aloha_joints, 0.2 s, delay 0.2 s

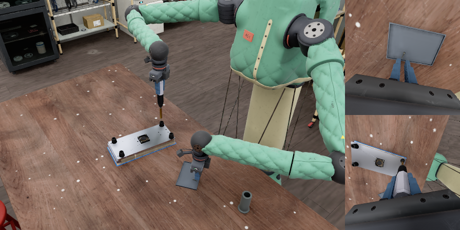R joints 74 56 -81 131 -100 92 -37, 572 -199 264, 0 0 -100, -93 -37 0, 29. L joints 51 47 -75 112 -120 85 6, 649 182 43, 1 -2 -100, -83 -55 1, 12. Torso joints 759. Base. Camera 1261 789 1061, -48 -62 -62, -79 61 0
[0.890, 0.820, -1.311, 1.957, -2.088, 1.479, 0.108, 0.11, 1.297, 0.974, -1.422, 2.290, -1.749, 1.611, -0.649, 0.27, 0.759, 0.000, 0.000, 0.000]

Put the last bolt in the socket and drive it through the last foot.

[0.885, 0.812, -1.319, 1.946, -2.099, 1.485, 0.111, 0.11, 1.291, 0.974, -1.426, 2.290, -1.757, 1.607, -0.649, 0.17, 0.759, 0.000, 0.000, 0.000]
